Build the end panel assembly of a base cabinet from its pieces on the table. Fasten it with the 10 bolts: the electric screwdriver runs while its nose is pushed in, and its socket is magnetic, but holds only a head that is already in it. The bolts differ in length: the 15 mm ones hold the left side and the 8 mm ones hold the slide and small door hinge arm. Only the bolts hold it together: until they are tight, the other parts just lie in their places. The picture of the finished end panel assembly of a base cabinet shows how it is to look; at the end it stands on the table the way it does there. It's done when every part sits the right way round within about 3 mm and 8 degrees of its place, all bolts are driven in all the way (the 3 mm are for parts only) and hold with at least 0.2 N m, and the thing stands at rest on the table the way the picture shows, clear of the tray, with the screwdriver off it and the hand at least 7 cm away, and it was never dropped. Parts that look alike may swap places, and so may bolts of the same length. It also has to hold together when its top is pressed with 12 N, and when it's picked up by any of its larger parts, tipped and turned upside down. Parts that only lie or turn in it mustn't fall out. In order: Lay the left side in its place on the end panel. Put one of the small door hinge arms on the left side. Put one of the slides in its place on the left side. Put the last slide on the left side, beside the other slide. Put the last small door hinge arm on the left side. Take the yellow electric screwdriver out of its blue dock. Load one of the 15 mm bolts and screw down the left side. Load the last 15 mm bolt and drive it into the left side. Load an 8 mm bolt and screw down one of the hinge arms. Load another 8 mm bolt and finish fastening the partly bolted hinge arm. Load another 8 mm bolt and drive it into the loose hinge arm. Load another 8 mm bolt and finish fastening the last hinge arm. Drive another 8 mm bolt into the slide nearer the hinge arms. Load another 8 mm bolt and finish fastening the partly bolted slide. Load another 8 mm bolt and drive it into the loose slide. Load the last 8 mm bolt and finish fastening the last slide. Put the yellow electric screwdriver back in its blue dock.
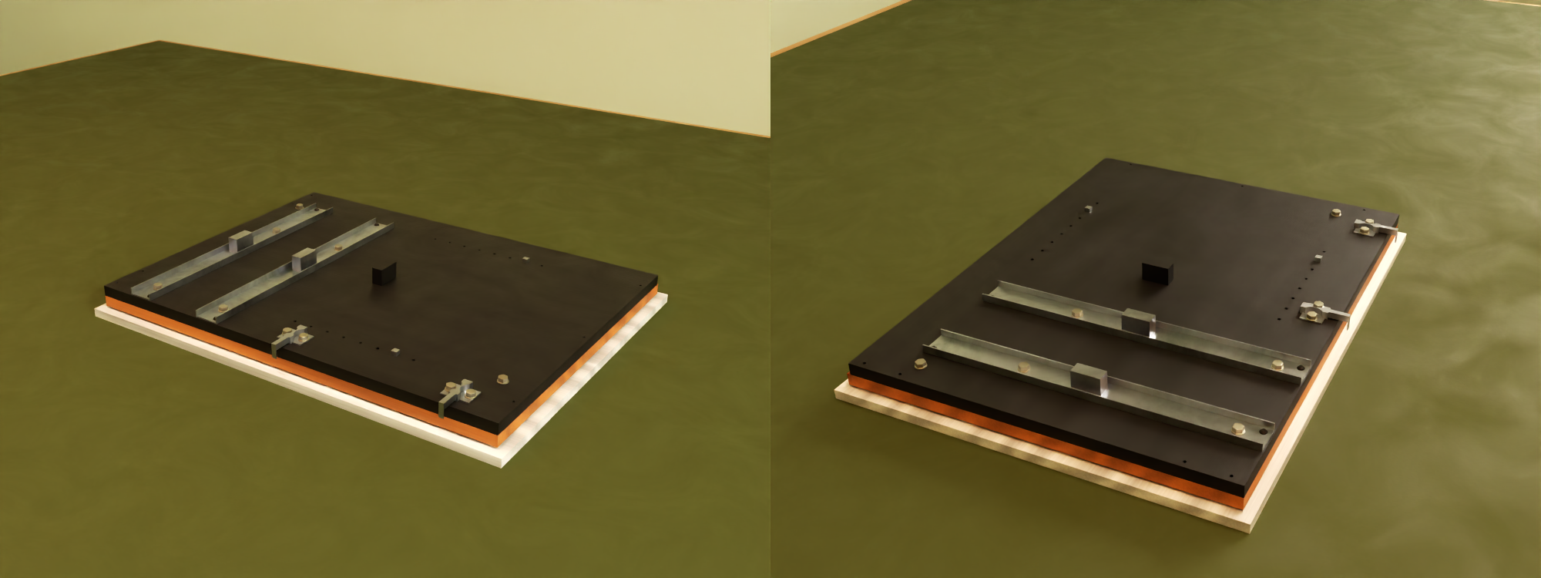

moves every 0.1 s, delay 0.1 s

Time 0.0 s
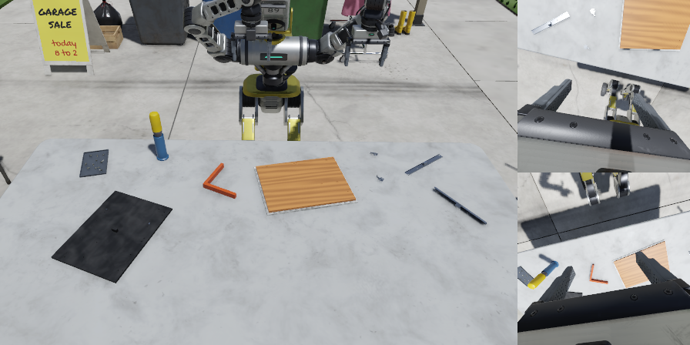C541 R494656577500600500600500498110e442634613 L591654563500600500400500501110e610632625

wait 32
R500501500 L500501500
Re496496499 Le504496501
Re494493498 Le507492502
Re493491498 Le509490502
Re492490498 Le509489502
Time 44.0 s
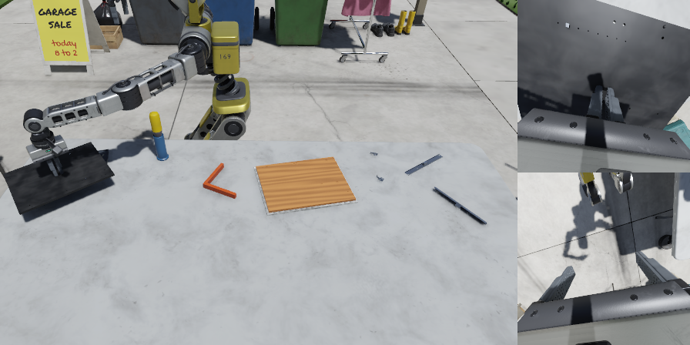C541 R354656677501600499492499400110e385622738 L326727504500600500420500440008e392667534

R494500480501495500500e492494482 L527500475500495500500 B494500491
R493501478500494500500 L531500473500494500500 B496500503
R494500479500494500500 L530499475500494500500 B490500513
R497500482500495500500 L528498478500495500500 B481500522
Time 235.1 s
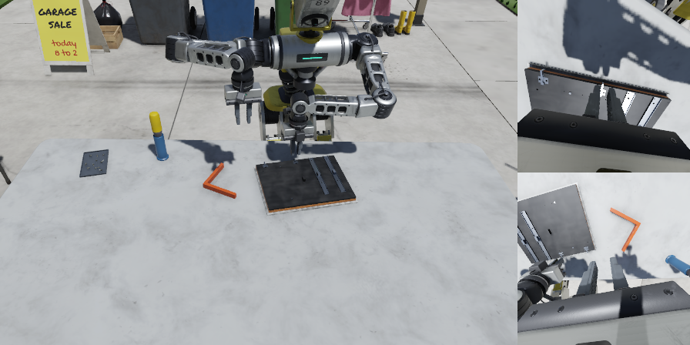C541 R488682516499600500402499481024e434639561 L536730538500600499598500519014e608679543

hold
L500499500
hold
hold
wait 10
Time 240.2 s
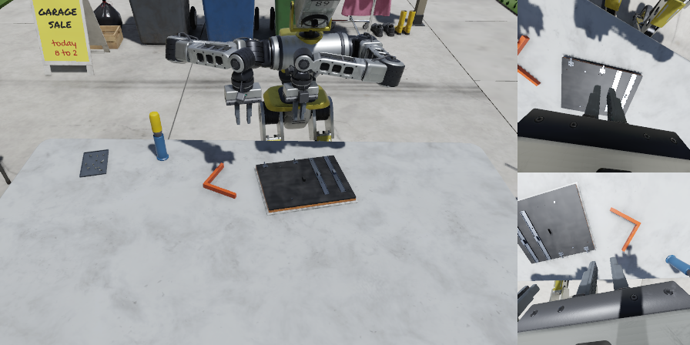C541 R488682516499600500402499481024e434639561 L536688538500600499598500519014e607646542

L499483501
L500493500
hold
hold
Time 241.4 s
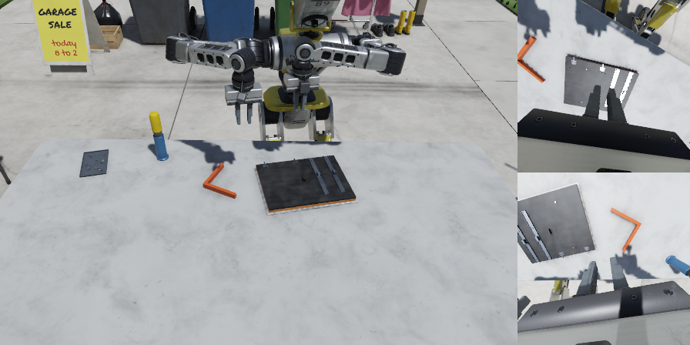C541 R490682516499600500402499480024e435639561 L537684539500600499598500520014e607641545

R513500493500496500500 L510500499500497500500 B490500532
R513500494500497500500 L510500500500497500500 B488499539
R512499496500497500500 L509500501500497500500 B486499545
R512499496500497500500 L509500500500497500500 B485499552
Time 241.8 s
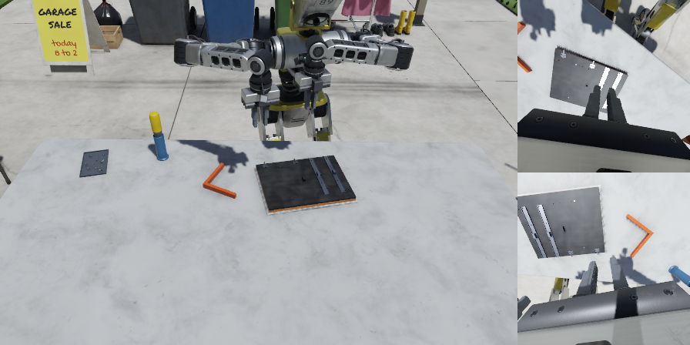C541 R507682512499600500407499464024e447637548 L549684543500600499593500536014e620641560

R512500497500497499500 L509500501500497500500 B483499558
R512500498500497499500 L509500502500497500500 B481499563
R511500498500497500500 L508500502500497500500 B479499567
R510500499 L507499502 B478499572
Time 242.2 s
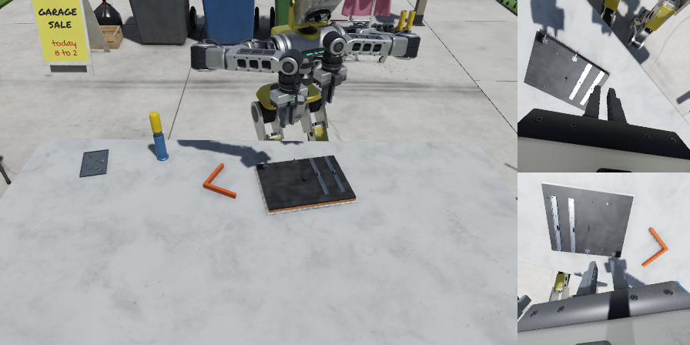C541 R527682513500600500416500446024e460636539 L563684552500600499585500553014e630641577

R509500500500498500500 L506500502500498500500 B477499576
R508500500 L504500502500498499500 B477498578
R506500500499499500500 L503500502500498499500 B476498580
R504500500499499500500 L502500501 B475498581
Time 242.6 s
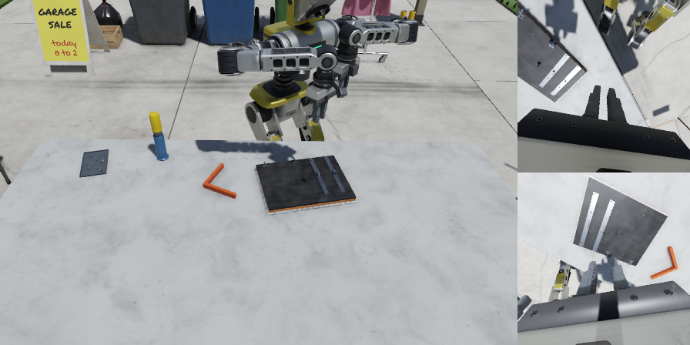C541 R554682522499600500432500426024e483635530 L579684568500600499568500574014e637641609

R503500501500499500500 L503500501 B475498582
B476498582
R500500500 L500500500 B476498581
R499500500 B476498579
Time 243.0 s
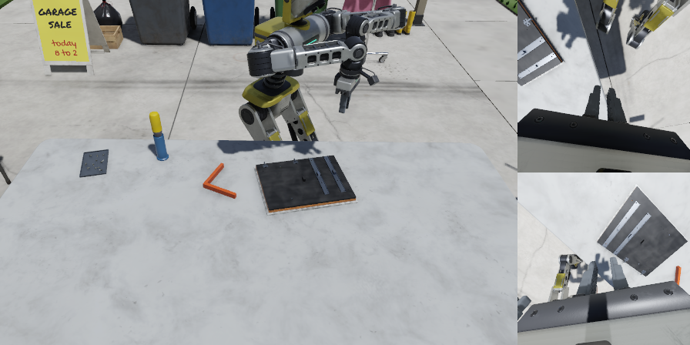C541 R577682538499600500454499411024e506634527 L589684589501600499546500589014e634641643

R498499499 L498499499 B477499576
R496500498500501499500 L497499498 B478499573
R496500497 L498500497500501500500 B479499569
R494500496500501500500 L498500496500502500500 B480498565
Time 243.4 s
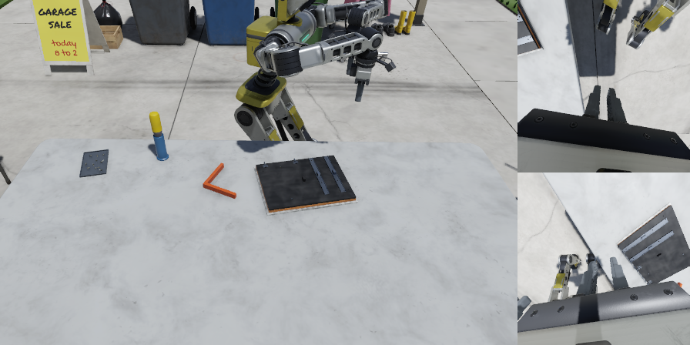C541 R592682557500600500476500403024e525635530 L592683609501600500524500597014e624641672

R494500495500502500500 L497500495500502500500 B482499560
R493501493500502500500 L497500494500502500500 B484499554
R493500493500502500500 L497500493500502500500 B486499548
R492500492500503500500 L497500492500503500500 B488500541
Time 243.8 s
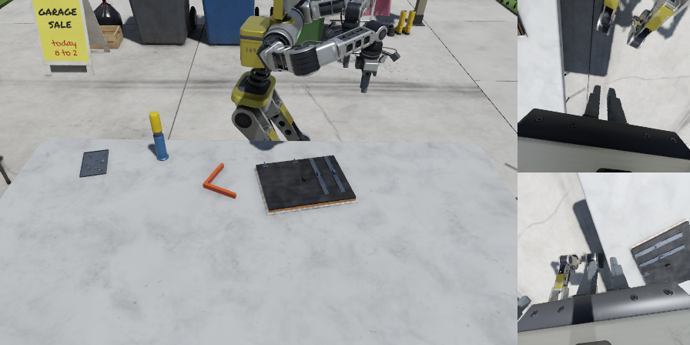C541 R599682572500600500492500400024e538636534 L590683623501600500508500600014e610641691

R492500491500503500500 L497500492500503500500 B490500534
R492500491500503500500 L497500492500503500500 B492500527
R491500490500503500500 L496500491500503500500 B494500520
R490500489500503500500 L496500490500503500500 B496500512
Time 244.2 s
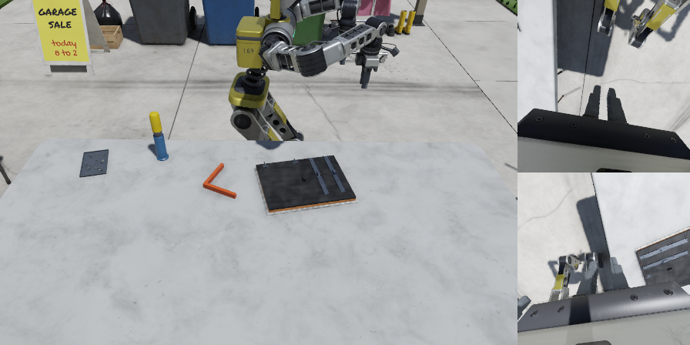C541 R600682578500600500499500400024e542638535 L587683629501600500502500600014e599641699

R490500489500504500500e487502494 L497500490500503500500 B498500503
R490501488500504500500 L497500490500504500500 B495500494
R489501488500504500500 L496501489500504500500 B487500484
R486500487500504500500 L493500489500504500500 B478500473
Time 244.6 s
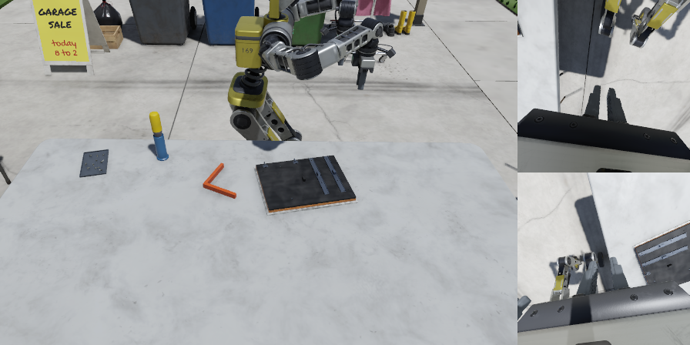C541 R595682575500600500494500400024e537639533 L585683626501600500506500600014e598640696

R484499486500504500500 L492499488500505500500 B469501463
R484499487500505500500 L493499487500505500500 B462502453
R484499489500505500500 L493500489500504499500 B455502445
R485499490500504500500 L492500490500504499500 B450503438
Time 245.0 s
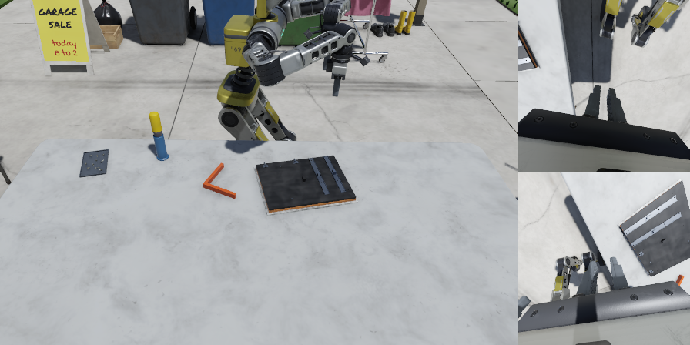C541 R566682563500600500477500403024e504643531 L566684615500600500523500597014e587640683

R487500491500503500500 L492500491500504500500 B445503432
R489499494500503500500 L493499493499503500500 B441504427
R490499496 L494499494499502500500 B439504424
R491500498500502500500 L495500496500502500500 B438505423
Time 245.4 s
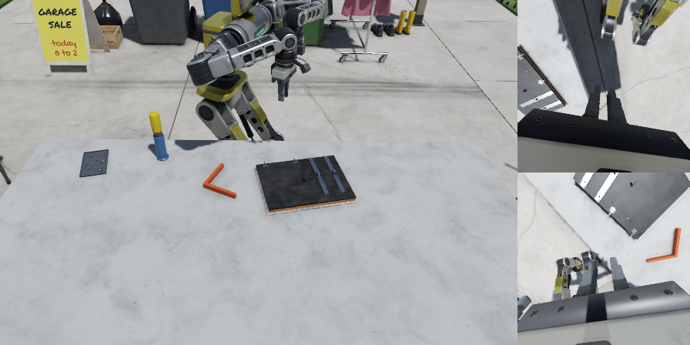C541 R509682555500600500449500414024e433647544 L523684605501600499551500586014e557640665

R495500498 L498500498 B437505422
L499500500 B438505423
L500500501 B440504426
R503500501 L502500501 B444504430
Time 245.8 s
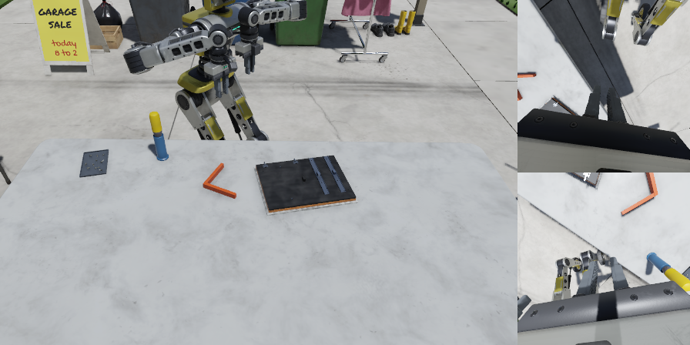C541 R456682564500600500429500429024e381648572 L482683609501600500571500571014e530640659

R507500501500499501500 L505500502499499500500 B449503436
R511500501500498501500 L507500503500498500500 B454502443
R513500500500497500500 L509500503500497501500 B460502451
R514500499500497500500 L510501503500496501500 B467501459
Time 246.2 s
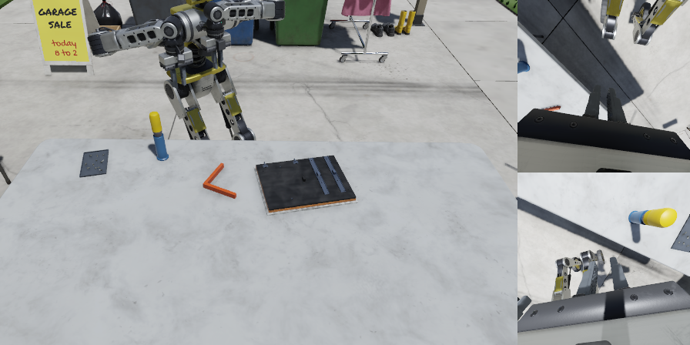C541 R421682581500600500419500442024e351646599 L454683621501600499582500558014e512640661

R517500499500496500500 L513500503500496500500 B476501469
R519501498500496500500 L514500502500496500500 B484500480
R520501498500496501500 L514501503500496500500 B493500490
R519500498500496500500 L512501503500496500500 B502500493
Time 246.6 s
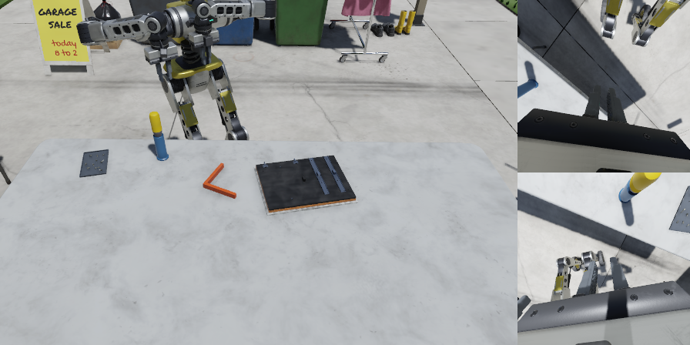C541 R412682589500600500417500444024e345642607 L447683628500600499583500556014e510640664

R512500498500497500500e508492497 L508500501 B513500486
R498501499500500500500 L499500499501501500500 B523499472
R486501501500504500500 L491500497501503500500 B534498458
R480501503500505500500 L486500496500505500500 B543498447
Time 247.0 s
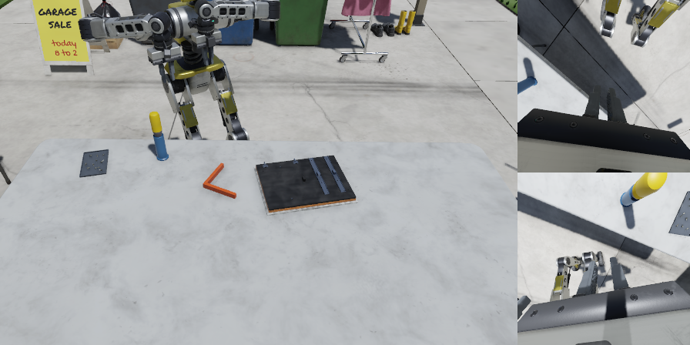C541 R411682584499600500415499448024e342642606 L448683622500600499585500552014e511640649

R481500504500505500500 L487501497500505500500 B550498439
R484500505500504500500 L489501499500504500500 B555497432
R487500505501504500500 L491500500500503500500 B558496428
R490500504 L493500500500503500500 B560496427
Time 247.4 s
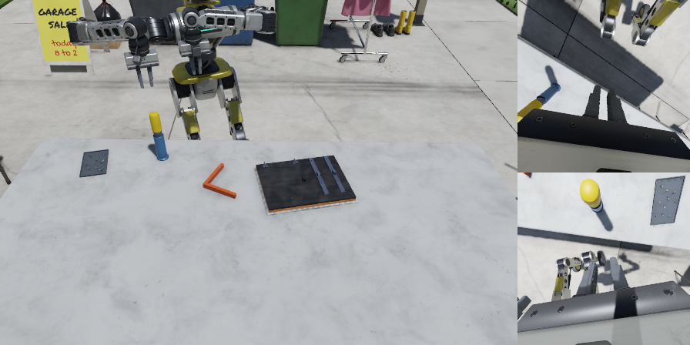C541 R391682573500600500404500472024e330646609 L436684599500600499596500528014e504640611

R494500503500501500500 L496500500 B559496428
B556496431
R502500499 L501500500500499500500 B550496437
R506500495500498500500 L504500500500498500500 B543497446
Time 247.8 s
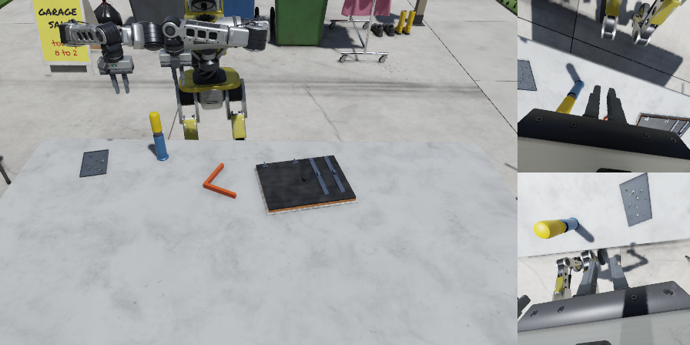C541 R375682563500600500400500493024e324647611 L425684579500600499600500507014e495640583

R509500492500497500500 L508500498500497500500 B535499457
R512500490500496500500 L511500497500496500500 B525500469
R515499488500495500500 L513500496500495500500 B514500483
R516499487500494500500 L513499496500495500500
